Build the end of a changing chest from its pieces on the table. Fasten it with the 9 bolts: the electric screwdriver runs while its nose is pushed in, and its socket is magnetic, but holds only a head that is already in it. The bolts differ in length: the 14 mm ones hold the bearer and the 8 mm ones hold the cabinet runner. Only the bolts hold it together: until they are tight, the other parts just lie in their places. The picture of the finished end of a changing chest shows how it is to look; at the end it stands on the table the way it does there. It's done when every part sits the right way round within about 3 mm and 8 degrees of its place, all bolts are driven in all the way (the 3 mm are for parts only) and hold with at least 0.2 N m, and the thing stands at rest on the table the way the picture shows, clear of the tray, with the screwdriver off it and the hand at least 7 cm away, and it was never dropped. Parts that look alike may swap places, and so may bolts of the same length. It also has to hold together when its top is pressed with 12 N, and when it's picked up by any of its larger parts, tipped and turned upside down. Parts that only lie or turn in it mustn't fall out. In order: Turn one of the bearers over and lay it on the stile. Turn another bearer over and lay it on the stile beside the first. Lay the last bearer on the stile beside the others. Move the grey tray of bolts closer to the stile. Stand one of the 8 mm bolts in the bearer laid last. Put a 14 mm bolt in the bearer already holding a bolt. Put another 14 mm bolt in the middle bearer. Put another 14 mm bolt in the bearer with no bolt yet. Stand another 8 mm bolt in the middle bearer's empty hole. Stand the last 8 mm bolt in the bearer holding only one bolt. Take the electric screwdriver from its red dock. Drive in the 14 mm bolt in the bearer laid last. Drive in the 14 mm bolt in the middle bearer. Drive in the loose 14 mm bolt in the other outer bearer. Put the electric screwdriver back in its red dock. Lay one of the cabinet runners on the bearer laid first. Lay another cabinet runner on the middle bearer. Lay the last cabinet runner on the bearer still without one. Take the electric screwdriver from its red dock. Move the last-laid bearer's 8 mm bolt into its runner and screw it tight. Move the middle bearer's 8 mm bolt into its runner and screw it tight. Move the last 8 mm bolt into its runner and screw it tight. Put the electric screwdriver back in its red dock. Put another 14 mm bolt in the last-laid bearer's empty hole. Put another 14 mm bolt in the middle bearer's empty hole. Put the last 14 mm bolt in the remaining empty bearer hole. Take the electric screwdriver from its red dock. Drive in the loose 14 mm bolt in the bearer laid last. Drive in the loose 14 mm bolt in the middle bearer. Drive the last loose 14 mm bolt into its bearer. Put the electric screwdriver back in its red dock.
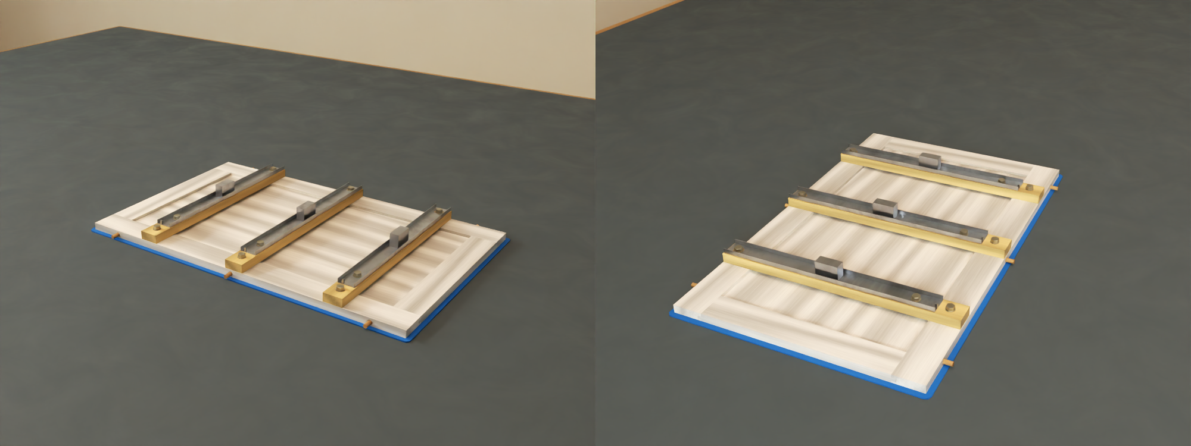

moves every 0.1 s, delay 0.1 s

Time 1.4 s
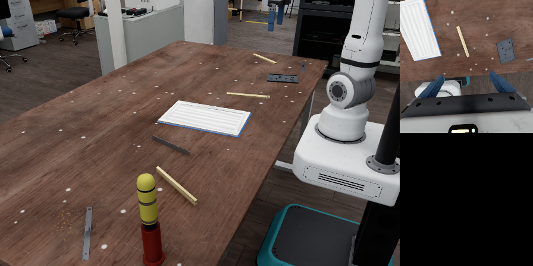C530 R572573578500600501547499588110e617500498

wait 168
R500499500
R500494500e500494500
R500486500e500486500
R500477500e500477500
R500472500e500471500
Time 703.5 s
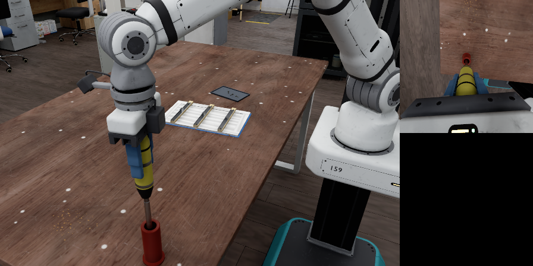C530 R473589373502600500527500596034e551507416

R500527499
R500527500
R501525500
R503522501
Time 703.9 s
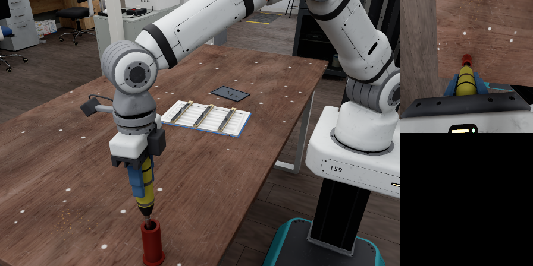C530 R472600372501600500527500596034e548510415

R502517500
R502512501
R501508501
R500504501
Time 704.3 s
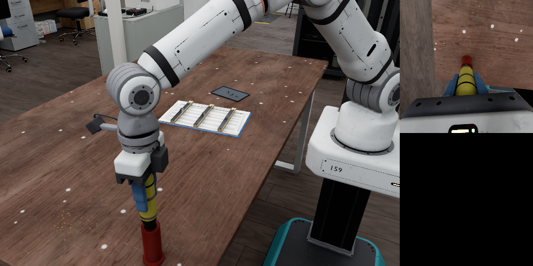C530 R473608372502600500527500596034e547512414

R500502501
hold
hold
hold
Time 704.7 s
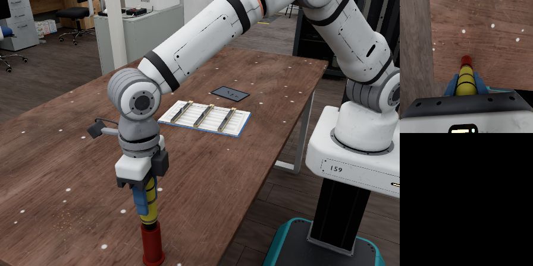C530 R473610373501600500527500596034e546513414

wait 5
R501500500500500500524
hold
hold
hold
hold
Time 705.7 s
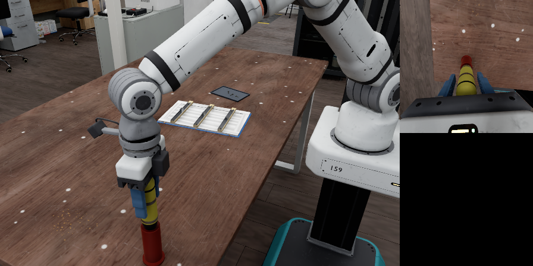C530 R473610373501600500527500596055e547513414

hold
R500499500
R500493500
R499484500
R500473500
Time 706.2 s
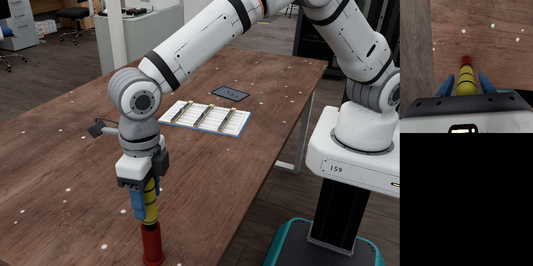C530 R473609373502600500527499596058e547512414

R500466499
R501463500
R501464501
R500470501
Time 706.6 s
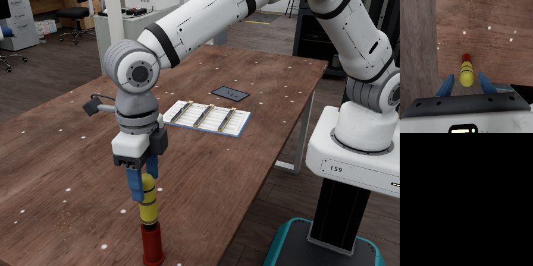C530 R473597372501600500527500596058e550509415

R500478501
R500489500
hold
hold
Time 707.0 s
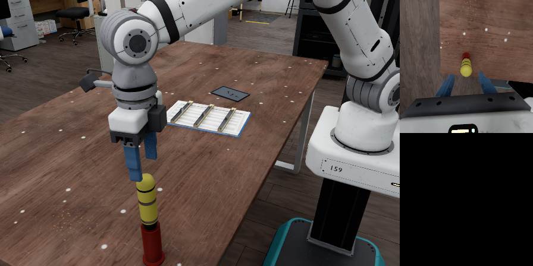C530 R473587373501600500527500596058e552507417

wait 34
R500498500
R500491500
R500484500
R500481500500500501500
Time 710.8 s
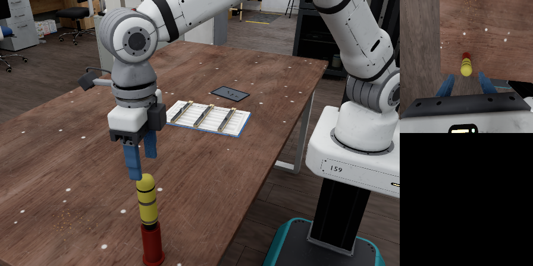C530 R473586373502600500527500596058e552507417

R500484500
R500490500501500501500
hold
R500500500500500500500
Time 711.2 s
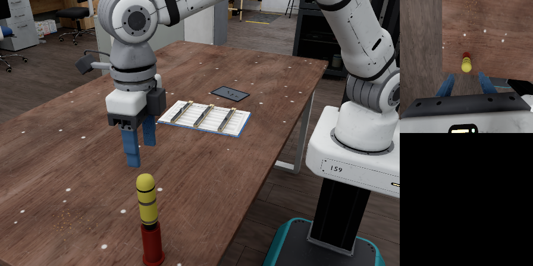C530 R473580373500600500527500596058e553505417

hold
hold
hold
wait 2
B497500500
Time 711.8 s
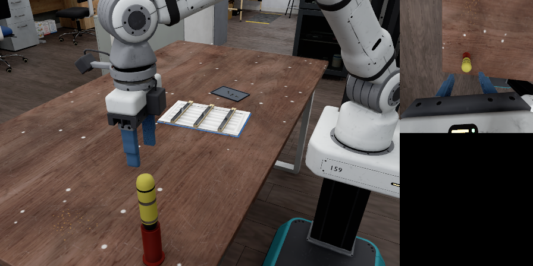C530 R473580373500600500527500596058e553505417

B487500501
R501499500 B473500501
R502498501 B461500502
R502498500 B457500503
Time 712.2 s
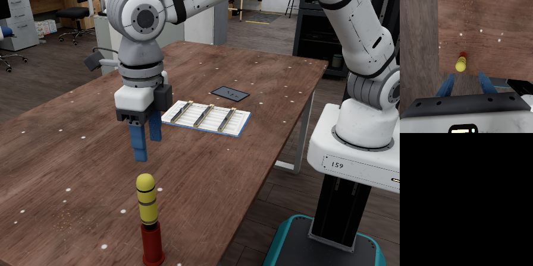C530 R477580379500600501527499596058e556505422

R502500498 B459500504
R501500497500499500500 B468500504
R501500498 B482500504
hold
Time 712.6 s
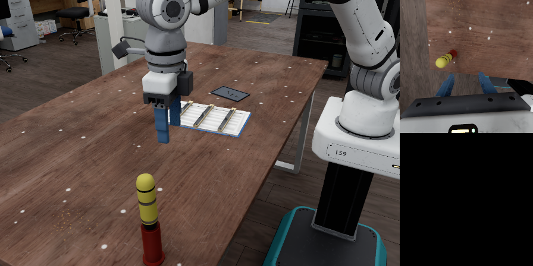C530 R484579391500600500527500596058e563505435

hold
R499501500
R500499502
R499500501
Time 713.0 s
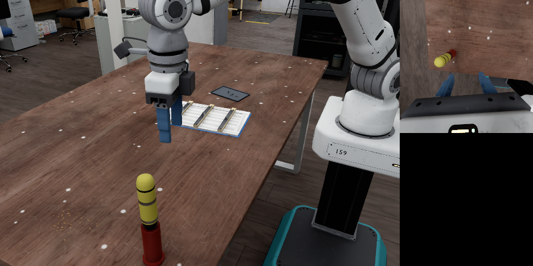C530 R485580391500600500526500596058e564505437

hold
hold
hold
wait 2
B500500500
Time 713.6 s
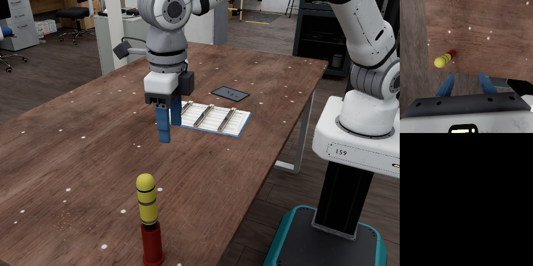C530 R484580391500600500526500596058e564505437

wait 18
R501498503
R503494510499502500500
R505491520498504499503
R509490533496507496500
R512492544495510494497
